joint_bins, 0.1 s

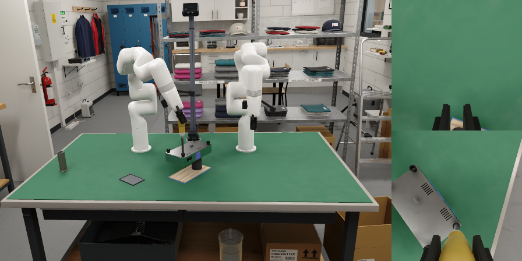R joints 17 12 11 87 20 78 -84, 515 -4 344, -11 36 -93, 95 31 1, 35. L joints -1 -26 -1 135 -1 71 78, 402 344 270, 0 0 -100, 98 -18 0, 14. Camera 2058 201 797, -94 -8 -32, -8 100 -3

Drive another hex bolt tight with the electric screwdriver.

128 128 128 128 128 128 128 0 128 128 128 128 128 128 128 41
